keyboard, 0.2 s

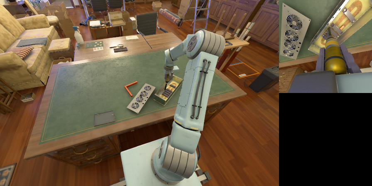R 206 589 655, 0 100 1, 97 -1 23, 33. Base. Camera 1524, 0 76 65, 100 0 0

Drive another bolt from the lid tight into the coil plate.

> f1 x33
